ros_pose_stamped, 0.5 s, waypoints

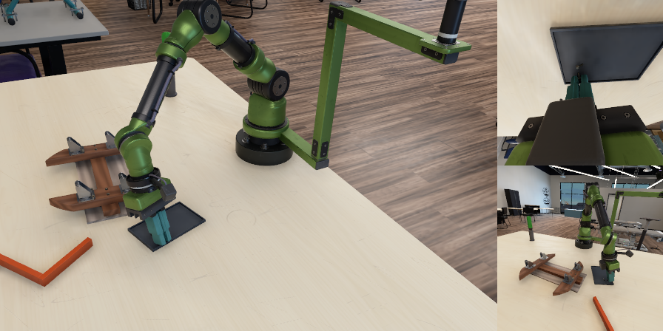R 400 250 18, -11 24 -97, -90 -44 0, 6. Camera 602 977 674, -42 -74 -54, -88 47 3
pose: {position: {x: 0.3998, y: 0.2495, z: 0.0182}, orientation: {x: -0.841, y: 0.524, z: 0.112, w: 0.071}}
gripper: {position: 0.0060}

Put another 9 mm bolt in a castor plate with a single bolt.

pose: {position: {x: 0.4030, y: 0.2377, z: 0.0482}, orientation: {x: -0.834, y: 0.530, z: 0.126, w: 0.081}}
gripper: {position: 0.0000}
